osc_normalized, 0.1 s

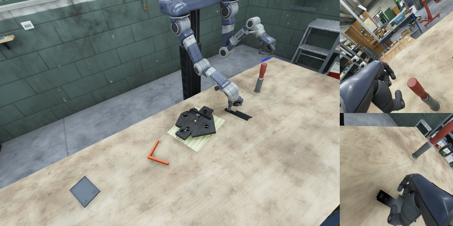R 513 -119 41, 3 -8 -100, -28 96 -8, 23, tips 16 21 107, 17 73 108, 6 44 74, -10 40 66, -21 39 59. L 442 229 277, 26 0 -97, -97 0 -26, 17, tips 17 -24 107, 17 -69 108, 6 -43 74, -10 -40 66, -21 -39 60. Base. Camera 1061 -827 829, -67 30 -68, 51 85 -12

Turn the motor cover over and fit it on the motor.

[0.000, 0.002, -0.004, 0.002, -0.001, 0.006, 0.52, 0.000, 0.000, 0.000, 0.000, 0.000, 0.000, 0.000, 0.000, 0.000, 0.000, 0.000, 0.000, 0.000, 0.000, 0.000, 0.000, 0.000, 0.000, 0.000, 0.000, 0.000, 0.64, 0.000, 0.000, 0.000, 0.000, 0.000, 0.000, 0.000, 0.000, 0.000, 0.000, 0.000, 0.000, 0.000, 0.000, 0.000, 0.000, 0.000, 0.000]
